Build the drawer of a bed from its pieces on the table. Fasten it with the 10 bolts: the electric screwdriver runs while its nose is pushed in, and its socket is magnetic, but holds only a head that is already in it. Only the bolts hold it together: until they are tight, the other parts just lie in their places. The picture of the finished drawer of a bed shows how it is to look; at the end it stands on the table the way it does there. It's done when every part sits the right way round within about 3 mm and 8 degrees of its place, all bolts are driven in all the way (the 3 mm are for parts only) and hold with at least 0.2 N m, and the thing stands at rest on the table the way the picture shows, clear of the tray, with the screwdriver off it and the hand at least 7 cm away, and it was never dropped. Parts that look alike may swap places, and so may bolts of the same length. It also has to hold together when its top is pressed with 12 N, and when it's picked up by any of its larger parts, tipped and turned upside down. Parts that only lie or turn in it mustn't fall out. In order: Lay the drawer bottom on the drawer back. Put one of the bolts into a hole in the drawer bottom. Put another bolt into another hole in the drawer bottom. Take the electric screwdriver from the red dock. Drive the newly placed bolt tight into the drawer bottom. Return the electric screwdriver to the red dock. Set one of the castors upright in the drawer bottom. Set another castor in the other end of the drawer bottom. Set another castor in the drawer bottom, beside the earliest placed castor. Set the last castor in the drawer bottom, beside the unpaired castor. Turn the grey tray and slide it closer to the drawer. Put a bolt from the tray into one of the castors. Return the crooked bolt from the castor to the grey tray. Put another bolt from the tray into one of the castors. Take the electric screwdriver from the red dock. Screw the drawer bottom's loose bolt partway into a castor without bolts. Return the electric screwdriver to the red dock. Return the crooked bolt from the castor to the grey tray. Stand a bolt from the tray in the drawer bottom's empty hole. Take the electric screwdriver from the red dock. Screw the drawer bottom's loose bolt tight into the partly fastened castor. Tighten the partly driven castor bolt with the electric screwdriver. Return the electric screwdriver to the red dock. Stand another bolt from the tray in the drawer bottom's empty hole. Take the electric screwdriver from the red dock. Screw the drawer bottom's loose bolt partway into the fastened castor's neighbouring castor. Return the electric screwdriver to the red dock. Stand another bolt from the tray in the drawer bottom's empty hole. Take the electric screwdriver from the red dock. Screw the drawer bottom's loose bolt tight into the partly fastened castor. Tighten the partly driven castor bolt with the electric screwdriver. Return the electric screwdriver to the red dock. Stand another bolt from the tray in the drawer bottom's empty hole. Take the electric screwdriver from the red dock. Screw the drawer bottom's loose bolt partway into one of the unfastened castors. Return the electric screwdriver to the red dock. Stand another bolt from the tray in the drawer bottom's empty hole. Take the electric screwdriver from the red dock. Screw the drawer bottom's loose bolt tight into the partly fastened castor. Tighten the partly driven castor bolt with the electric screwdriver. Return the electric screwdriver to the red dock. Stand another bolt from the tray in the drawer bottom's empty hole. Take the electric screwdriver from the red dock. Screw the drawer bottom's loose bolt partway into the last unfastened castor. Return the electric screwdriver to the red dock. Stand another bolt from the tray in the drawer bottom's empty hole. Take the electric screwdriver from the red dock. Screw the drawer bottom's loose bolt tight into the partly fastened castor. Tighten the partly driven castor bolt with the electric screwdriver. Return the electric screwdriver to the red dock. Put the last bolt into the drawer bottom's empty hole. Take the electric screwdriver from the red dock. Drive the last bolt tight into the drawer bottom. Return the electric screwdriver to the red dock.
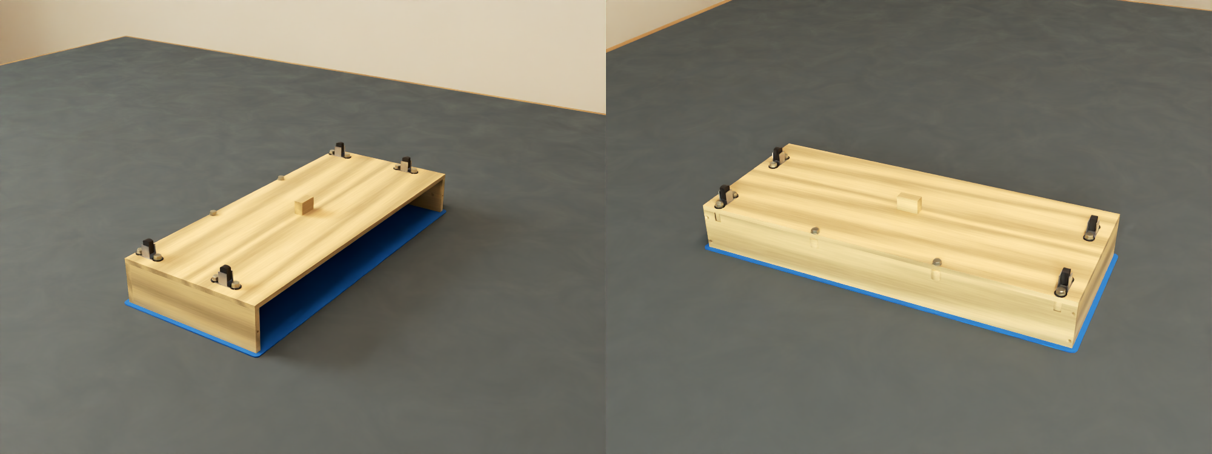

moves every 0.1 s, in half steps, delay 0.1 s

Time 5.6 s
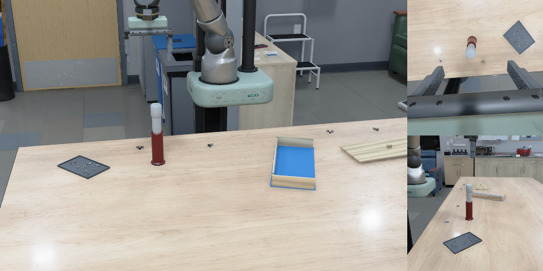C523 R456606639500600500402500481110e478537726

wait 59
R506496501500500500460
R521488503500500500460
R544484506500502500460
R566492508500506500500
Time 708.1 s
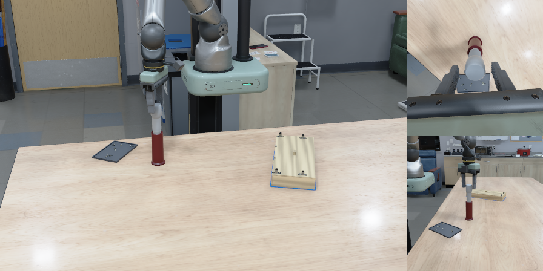C523 R459651646501600500466501406056e463535714

R502546499
R500530500
R500516500
hold
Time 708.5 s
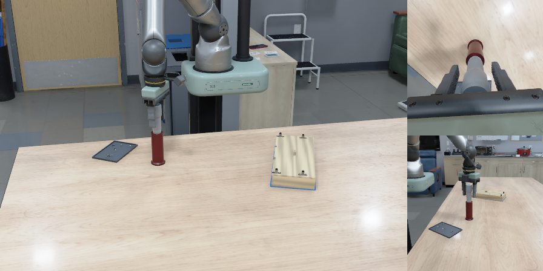C523 R459660646501600500466500406056e462539711

hold
R500498500500500500460
R500498500500500500460
R500500500500500500460
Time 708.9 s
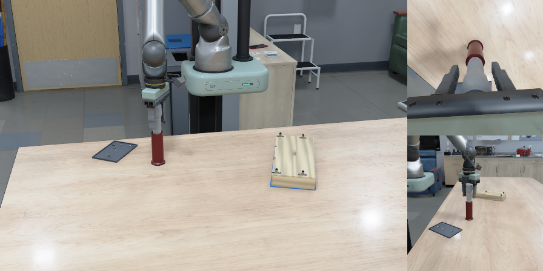C523 R459661646501600500466500406035e462539711

R498500501500500500490
R498500501500500500490
R500500500500502500490
hold
hold
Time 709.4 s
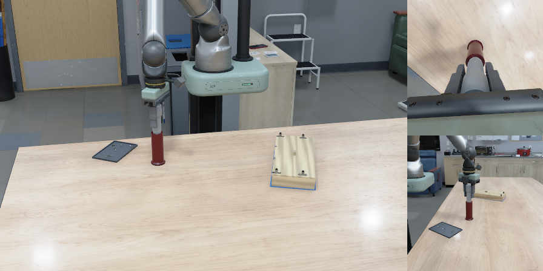C523 R459661646501600500466500406035e462539711

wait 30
R498498501
R498480501
R498456501
R500432500
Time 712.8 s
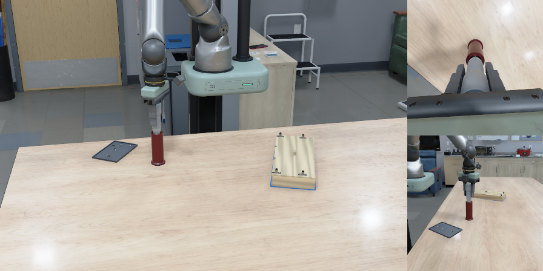C523 R459656646501600500466500406035e463536713

R499418498
R497406500
R500402500
R520414496
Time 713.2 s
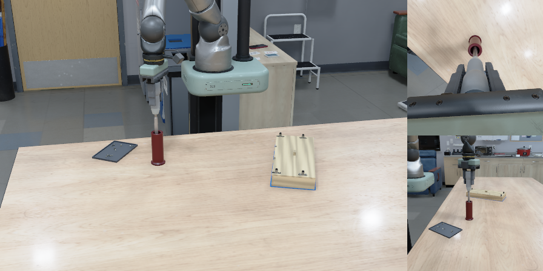C523 R459636646501600500466500406035e468528721

R544432490500504500500e528478518
R573458484501510502500
R590482480501514502500
R599496478500518500500
